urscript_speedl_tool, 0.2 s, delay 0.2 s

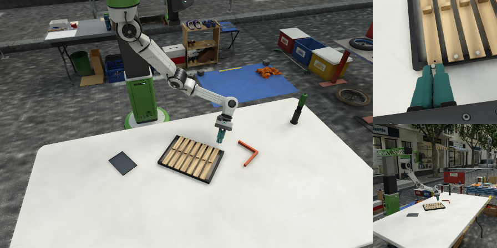R 165 971 896, -28 76 -58, -90 0 44, 6. Base. Camera 1032, -2 68 73, 100 3 0

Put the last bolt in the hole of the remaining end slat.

speedl(in_tool([-0.006, 0.000, 0.006, 0.00, 0.00, 0.00]), a=5)
rq_move(254)
set_base([0.000, 0.000, 0.00])
